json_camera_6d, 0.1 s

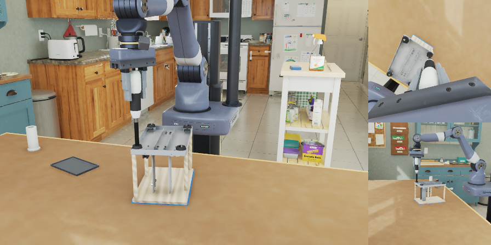R -128 -72 888, 1 96 28, -72 20 -66, 34. Base. Camera 484, 0 -96 -28
{"arm": {"position": [-0.128, -0.072, 0.888], "rotation": [0.691, 0.196, -0.696, -0.723, 0.197, -0.662], "gripper": 0.034}, "base": [0.000, 0.000, 0.000]}

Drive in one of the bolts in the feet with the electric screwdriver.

{"arm": {"position": [-0.128, -0.072, 0.888], "rotation": [0.690, 0.194, -0.697, -0.723, 0.199, -0.661], "gripper": 0.000}, "base": [0.000, 0.000, 0.000]}
